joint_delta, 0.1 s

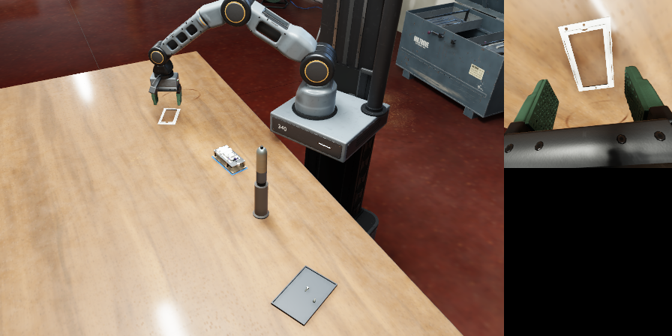R joints 64 52 77 0 52 80, 304 -495 76, -1 1 -100, 59 -81 -1, 79. Torso joints 474. Base. Camera 1279 721 934, -61 -50 -61, -63 77 0

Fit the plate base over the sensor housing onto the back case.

R511522486502491497506 B500500500
